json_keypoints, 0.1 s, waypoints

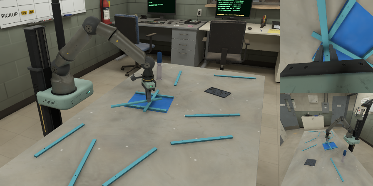R 602 88 67, 1 0 -100, -68 73 0, 17. Base. Camera 1144 -1117 725, -40 81 -42, 90 44 -2
{"arm": {"points": [601.3, 87.1, 187.2, 614.7, 74.1, 67.2, 589.8, 101.1, 67.1]}, "base": [0.0, 0.0, 0.000]}

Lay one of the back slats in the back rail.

{"arm": {"points": [605.8, 130.0, 186.9, 619.3, 122.1, 67.0, 594.0, 139.4, 66.9]}}
